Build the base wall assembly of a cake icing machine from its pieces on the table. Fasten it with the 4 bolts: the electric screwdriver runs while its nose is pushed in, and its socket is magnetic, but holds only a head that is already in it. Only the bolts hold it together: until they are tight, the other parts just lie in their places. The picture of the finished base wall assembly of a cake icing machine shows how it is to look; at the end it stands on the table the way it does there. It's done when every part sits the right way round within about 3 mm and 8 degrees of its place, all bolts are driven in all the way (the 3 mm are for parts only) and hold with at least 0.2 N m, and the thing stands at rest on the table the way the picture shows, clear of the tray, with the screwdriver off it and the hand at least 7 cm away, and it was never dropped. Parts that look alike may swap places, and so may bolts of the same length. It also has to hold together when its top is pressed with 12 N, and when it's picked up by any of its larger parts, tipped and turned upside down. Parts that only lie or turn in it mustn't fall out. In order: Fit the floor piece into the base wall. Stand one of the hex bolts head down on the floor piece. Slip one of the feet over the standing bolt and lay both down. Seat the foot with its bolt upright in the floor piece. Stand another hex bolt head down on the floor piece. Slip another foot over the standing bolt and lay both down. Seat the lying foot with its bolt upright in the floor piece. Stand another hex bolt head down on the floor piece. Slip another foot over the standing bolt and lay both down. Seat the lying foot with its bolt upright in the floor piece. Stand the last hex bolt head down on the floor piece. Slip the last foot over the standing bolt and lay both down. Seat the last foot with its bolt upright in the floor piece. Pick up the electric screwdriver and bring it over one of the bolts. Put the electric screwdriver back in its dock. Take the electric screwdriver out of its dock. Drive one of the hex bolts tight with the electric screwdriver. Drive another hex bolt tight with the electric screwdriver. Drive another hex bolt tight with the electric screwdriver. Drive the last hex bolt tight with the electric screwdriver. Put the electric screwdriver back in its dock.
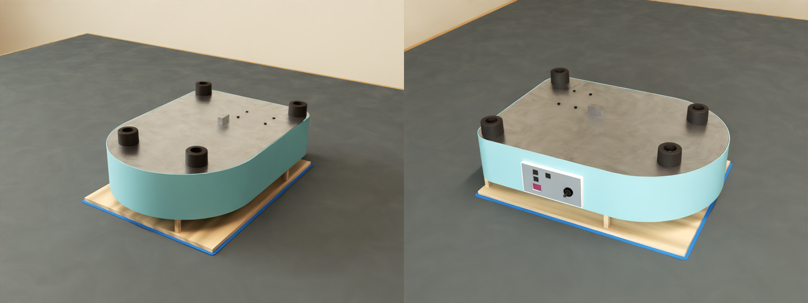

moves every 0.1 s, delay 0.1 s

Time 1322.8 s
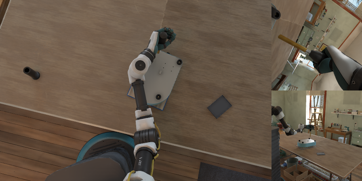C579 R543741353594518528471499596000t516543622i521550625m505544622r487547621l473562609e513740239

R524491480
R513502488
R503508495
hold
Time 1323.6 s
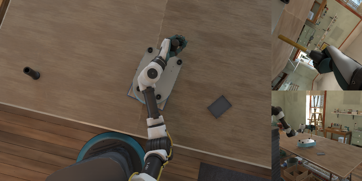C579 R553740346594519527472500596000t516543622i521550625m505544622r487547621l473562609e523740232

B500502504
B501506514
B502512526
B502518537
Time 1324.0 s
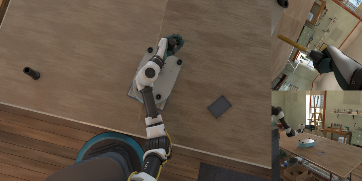C579 R548740348594519530470500595000t516543622i521549625m505544622r487547621l473562609e522740233

B503522546
B503526555
R499498499500500501500 B503531564
B503534571
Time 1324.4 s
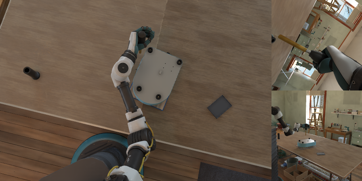C579 R512740358588519543456500590000t516543622i521550625m505544622r487547621l473562609e505740240

B503535574
B503536577
B503538579
B503537578
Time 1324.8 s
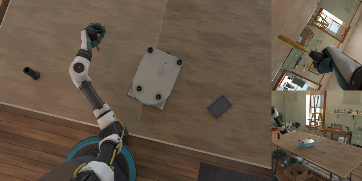C579 R463740362578519560439500580000t516543622i521549625m505544622r487547621l473562609e477740246

B503536575
B503534571
B503531566
R501497499 B502527558
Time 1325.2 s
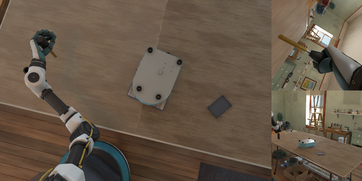C579 R402740354561519577421500562000t516543622i521549625m505544622r487547621l473562609e448740245

B502523549
B502519540
B502513529
B501508517
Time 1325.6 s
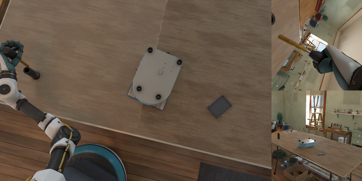C579 R370740343549519585414500550000t516543622i521549625m505544622r487547621l473562609e429740242

Rt506519493
hold
hold
Rt506519492
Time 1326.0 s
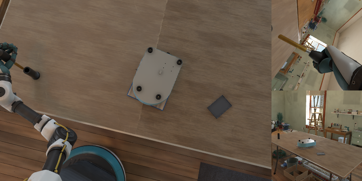C579 R366740342548519586413500549000t516542622i521550625m505544622r487547621l473562609e425740241

hold
hold
hold
hold
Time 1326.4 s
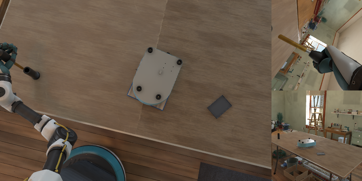C579 R366740342548519586413500549000t516543622i521550625m505544622r487547621l473562609e425740240

hold
hold
hold
hold
R500501498
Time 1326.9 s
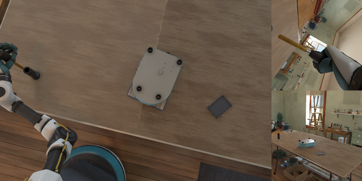C579 R366740342548519586413500549000t516543622i521550625m505544622r487547621l473562609e425740240

R500508499
R501514499
R501515500499499500500
R500512499
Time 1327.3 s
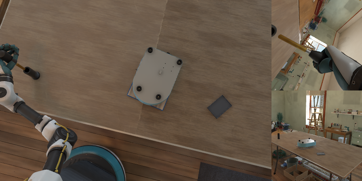C579 R366744342548519586413500549000t516543622i521550625m505544622r487547621l473562609e425740240

hold
R500500498
hold
hold
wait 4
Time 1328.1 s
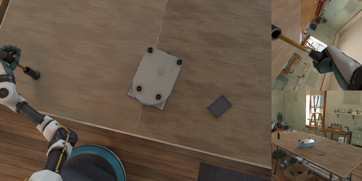C579 R366748342547519586412500548000t516543622i521550625m505544622r487547621l473562609e425741239

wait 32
R500498498
R501503498500500500500
R501509498501500500500
R501518499
R500523499
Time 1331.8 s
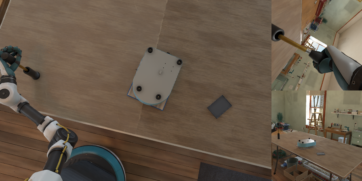C579 R366750342547518586412500548000t516543622i521550625m505544622r487547621l473562609e425741239

R500528499
R500529498
R500531498
R501530498
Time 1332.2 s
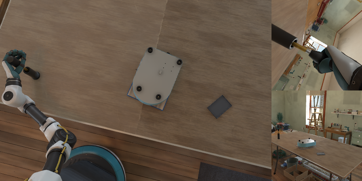C579 R366761342547518586412500548000t516543622i521550625m505544622r487547621l473562609e424741238

R501525499
R501517499l500500501
R500507499
Rl501499500
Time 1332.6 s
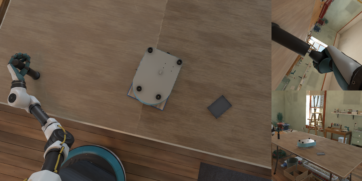C579 R366772342547517586412500548000t516543622i521550625m505544622r487547621l472562610e421741238

Ri497477488l501497499
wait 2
R501498499
R500499499i497477487l501500500
R500501499
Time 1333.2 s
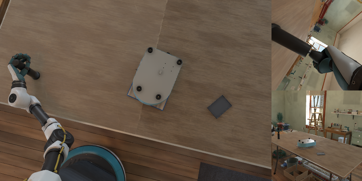C579 R366773342547518586412500548000t516543622i521550625m505544622r488547621l472560609e421741238

R499502498
R500503498m500498499
R500504499
R501504499
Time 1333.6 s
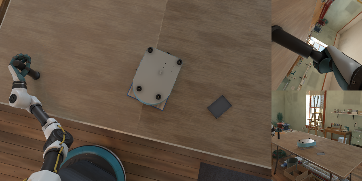C579 R366775342547518586412500548000t516543622i521549625m504544622r488547621l473561609e420741238

R501503499i497477488
R500496499
hold
hold
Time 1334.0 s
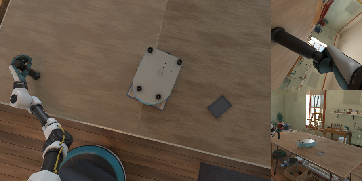C579 R366775342547518587412499548000t516543622i521550625m504543622r488547621l473561609e420741238

hold
Rl502499500
hold
R501498499500500500500t505516494i498481491l501499500
Rt502507498i499491497m500499500l500499500
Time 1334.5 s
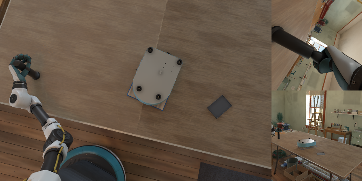C579 R366775342547518586412500548000t516543622i521550625m504543622r488546621l473561609e420741238

Rt500499500i500501500m500501500r500501500l500501500
Rt500497500i501504500m500503500r500503500l500503500
Rt499496500i500504500m500506501r500503499
Rt499485501i500513499m499519502r499519501l500510500
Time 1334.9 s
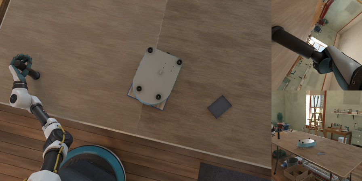C579 R366775342547517587412500548000t517539623i522554627m504544622r488547621l472562609e420741238

Rt498469501i500527497m499533504r500531501l499520501
Rt499458499i499538494m500535502r499537501l500529498
Rt500470500i499533498m500532501r501528500l499524496
Rt500486500i499516501r501516500l502513496
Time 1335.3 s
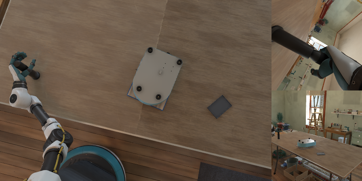C579 R366775342547518586412500548051t515511624i522579625m503575626r487577622l471583610e420741238

Rt501498501i500504502m500512500r501510499l501505498
Rt500501501i500500501
R500498498t500501500
R497497493
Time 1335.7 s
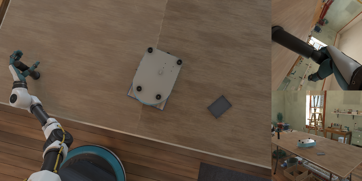C579 R366775342547518586412500548084t516496624i521596625m504596626r488595622l472597606e420741238

R494496486
R489494479
R486493474
R484492472
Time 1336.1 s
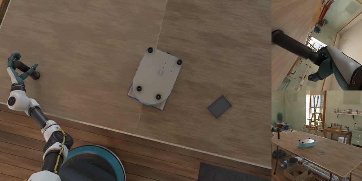C579 R364774338547518586412500548084t515497624i521597625m504596626r488596621l472597606e420742235

R484493471
R485493471
R485493471
R488494476
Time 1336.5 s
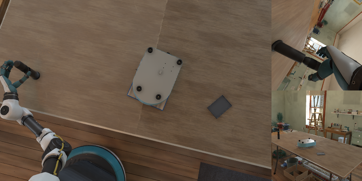C579 R357772327547518586412500548084t515497624i521597625m504596626r488596621l472597606e418745228

R491495482
R496496490
hold
hold
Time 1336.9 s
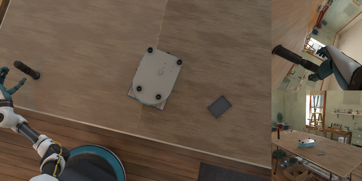C579 R353771319547518586412500548084t515497624i521597625m504597626r488596621l472597606e416747223

R500499499
hold
hold
hold
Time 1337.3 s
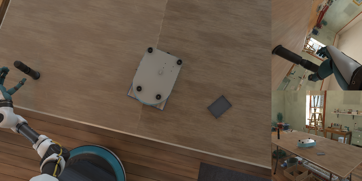C579 R353771319547518586412500548084t515497624i521597625m504597626r488596621l472597606e416747223

hold
hold
hold
hold
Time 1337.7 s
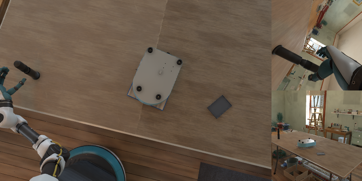C579 R353771319547518586412500548084t515497624i521597625m504597626r488596621l472597606e416747223

done
